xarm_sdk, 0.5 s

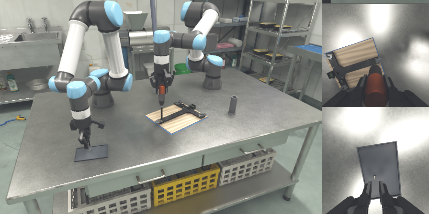R 539 -552 51, 0 0 -100, 95 -30 0, 17. L 435 -141 215, 2 0 -100, 0 -100 0, 35. Camera 1451 -522 700, -82 31 -48, 35 94 0
right.set_servo_cartesian([538.9, -551.8, 51.4, 180.0, 0.0, 72.5])
right.set_gripper_position(166)
left.set_servo_cartesian([435.1, -141.2, 214.7, 180.0, -1.0, -0.1])
left.set_gripper_position(349)

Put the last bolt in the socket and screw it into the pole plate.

right.set_servo_cartesian([538.8, -552.6, 52.0, 180.0, 0.0, 64.9])
right.set_gripper_position(107)
left.set_servo_cartesian([435.1, -141.1, 215.7, 180.0, -1.0, -0.1])
left.set_gripper_position(3)
